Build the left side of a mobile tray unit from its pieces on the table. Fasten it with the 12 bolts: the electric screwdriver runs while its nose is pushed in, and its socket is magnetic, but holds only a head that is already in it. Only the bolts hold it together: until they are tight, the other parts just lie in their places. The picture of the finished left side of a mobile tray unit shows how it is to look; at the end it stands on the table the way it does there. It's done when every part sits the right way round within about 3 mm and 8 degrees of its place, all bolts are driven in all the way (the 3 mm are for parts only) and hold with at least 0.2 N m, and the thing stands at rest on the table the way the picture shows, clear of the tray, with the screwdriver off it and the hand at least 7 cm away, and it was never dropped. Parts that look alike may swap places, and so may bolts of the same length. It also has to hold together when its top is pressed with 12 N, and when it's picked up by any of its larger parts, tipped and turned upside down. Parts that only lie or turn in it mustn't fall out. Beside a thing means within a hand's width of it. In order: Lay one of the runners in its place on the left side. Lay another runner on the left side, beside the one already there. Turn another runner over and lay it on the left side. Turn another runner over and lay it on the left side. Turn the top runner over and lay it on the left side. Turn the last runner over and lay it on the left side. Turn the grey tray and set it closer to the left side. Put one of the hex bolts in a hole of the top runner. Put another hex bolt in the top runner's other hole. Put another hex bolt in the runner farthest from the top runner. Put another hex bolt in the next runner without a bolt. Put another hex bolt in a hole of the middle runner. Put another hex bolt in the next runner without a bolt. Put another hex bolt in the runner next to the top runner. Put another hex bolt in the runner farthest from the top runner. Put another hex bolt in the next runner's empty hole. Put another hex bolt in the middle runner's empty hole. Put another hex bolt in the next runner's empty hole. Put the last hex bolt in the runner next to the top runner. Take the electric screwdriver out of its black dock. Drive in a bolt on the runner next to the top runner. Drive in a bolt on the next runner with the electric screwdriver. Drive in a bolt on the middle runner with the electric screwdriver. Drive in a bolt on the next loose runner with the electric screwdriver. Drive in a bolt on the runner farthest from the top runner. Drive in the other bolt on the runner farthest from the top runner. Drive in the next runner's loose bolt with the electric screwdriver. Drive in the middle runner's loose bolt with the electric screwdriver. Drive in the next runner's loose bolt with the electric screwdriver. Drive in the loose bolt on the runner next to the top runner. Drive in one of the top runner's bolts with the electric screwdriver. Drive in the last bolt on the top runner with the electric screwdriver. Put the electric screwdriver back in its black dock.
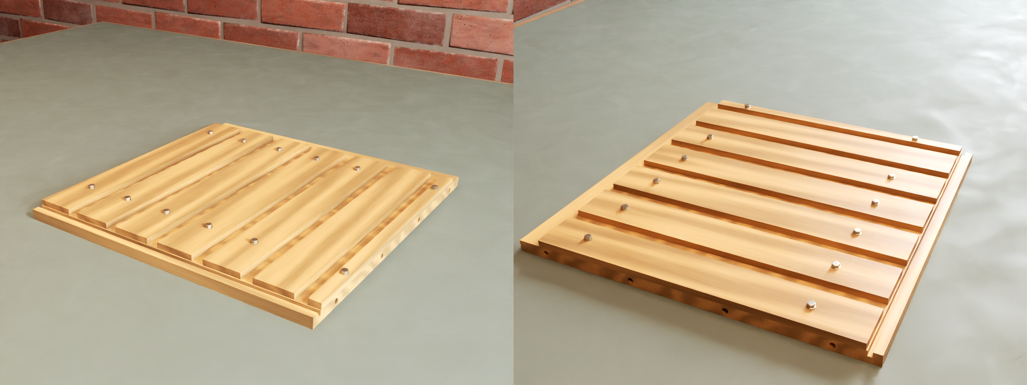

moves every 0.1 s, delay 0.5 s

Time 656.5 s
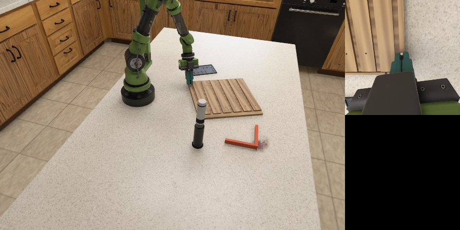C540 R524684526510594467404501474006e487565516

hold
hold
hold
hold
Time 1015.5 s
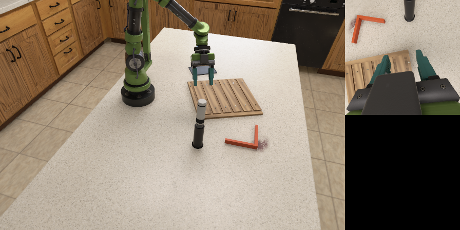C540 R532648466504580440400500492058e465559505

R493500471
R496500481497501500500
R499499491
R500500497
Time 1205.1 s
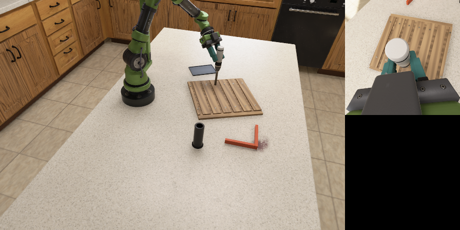C540 R558648527540568438416500446033e484565524

hold
hold
hold
hold
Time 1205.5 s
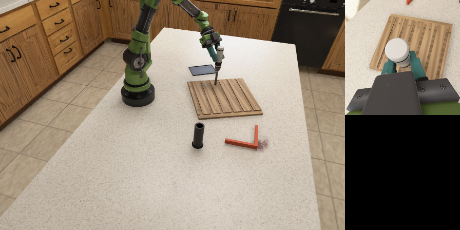C540 R558648527540568438416500446033e484565524

hold
hold
hold
hold
hold
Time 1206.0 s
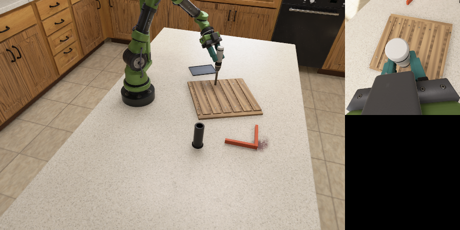C540 R558648527540568438416500446033e484565524

hold
hold
hold
hold
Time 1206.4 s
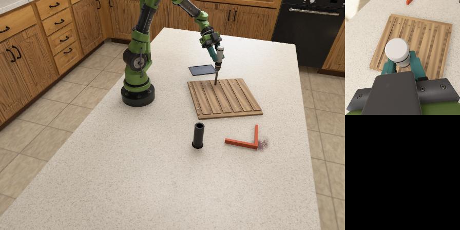C540 R558648527540568438416500446033e484565524

hold
hold
hold
hold
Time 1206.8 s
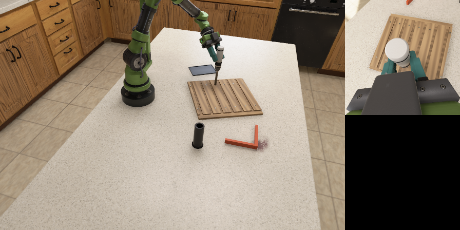C540 R558648527540568438416500446033e484565524

hold
hold
hold
hold
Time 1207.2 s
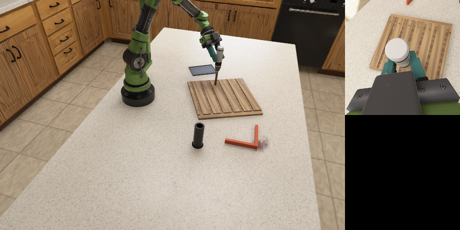C540 R558648527540568438416500446033e484565524

hold
hold
hold
hold
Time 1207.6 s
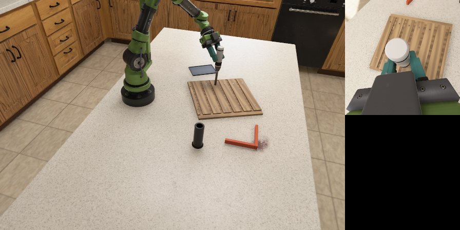C540 R558648527540568438416500446033e484565524

hold
R499503500
R499500500500499500500
R499498500500498500500
R500497500501497501500
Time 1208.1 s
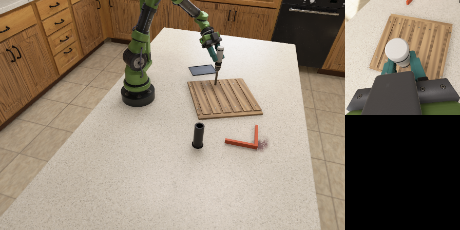C540 R558648527540568438416500446033e484565524

R500496500
R500494500
R499492501500499500500
R499494500
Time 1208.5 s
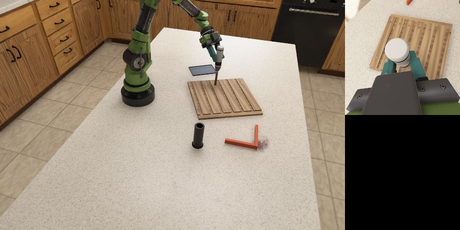C540 R558648527540568439416500445033e483565523

R498495500500498500500
R494494499500495500500
R489493498499491500500
R483494498499487500500
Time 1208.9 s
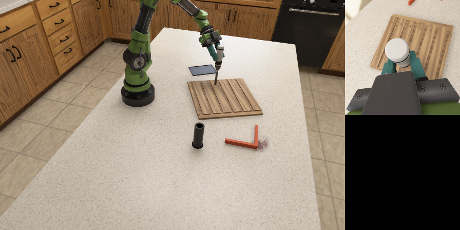C540 R558646527541569440418500443033e482564522

R481497498500485500500
R481500498500486500500
R484502498500489500500
R489503500500492500500
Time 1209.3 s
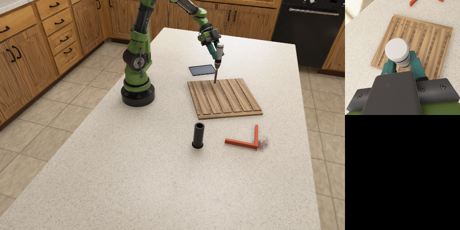C540 R556643526546569444422500437033e477562519

R494503500500496500500
hold
hold
hold
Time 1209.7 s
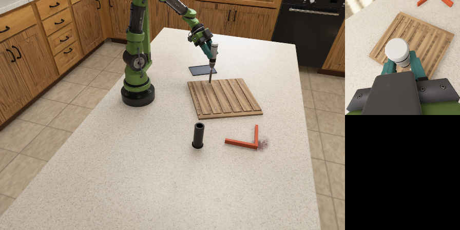C540 R549643525556568453435500424033e466559512

hold
hold
hold
hold
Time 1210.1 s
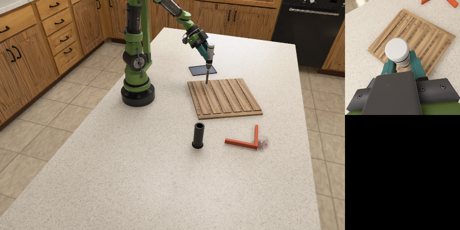C540 R546644525558569456439500420033e464559511

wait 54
R500500501
R500502501500499499500
R500503501
hold
R499501500
R499502500
R499502499
R499503499
R499504498
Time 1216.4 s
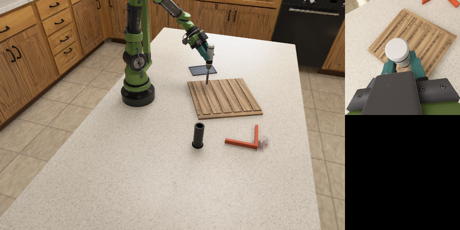C540 R547645526559568457440501420033e465559512

R499505499
R499505499
R499505499
R499506500
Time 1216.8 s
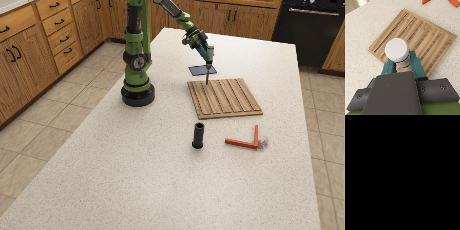C540 R546645526559568457440501420033e465559512

R500506500
R501506500
R501506499
hold
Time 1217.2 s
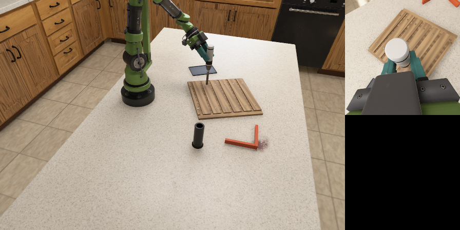C540 R546646525559567456440500420033e465559512

hold
hold
R500504500
hold
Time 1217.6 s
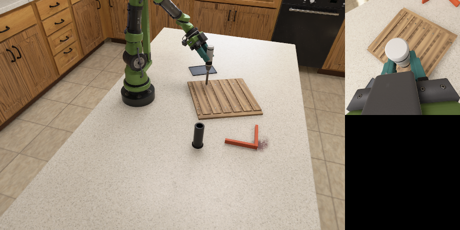C540 R546647525559568456440500420033e465559512

hold
R500504499
hold
hold
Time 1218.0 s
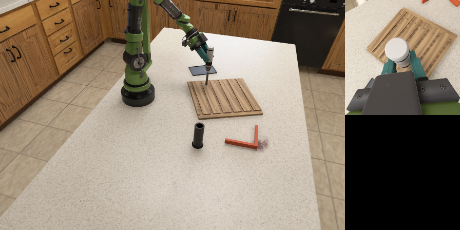C540 R546647525559568456440500420033e466559512

hold
R500504500
hold
R500504500
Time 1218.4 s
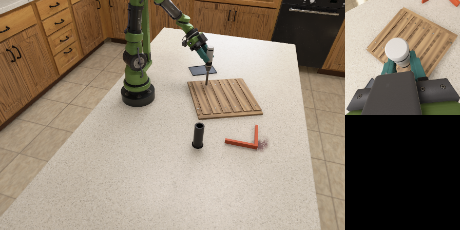C540 R546647525559568456440500420033e466559512

hold
hold
R500504499
hold
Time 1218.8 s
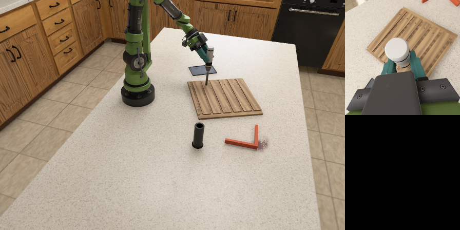C540 R546648525559568456440500420033e466559513

hold
R500504500
hold
hold
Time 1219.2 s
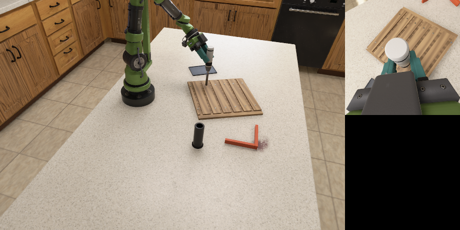C540 R546648525559568456440500420033e466559513

R500504499
hold
hold
R500504500
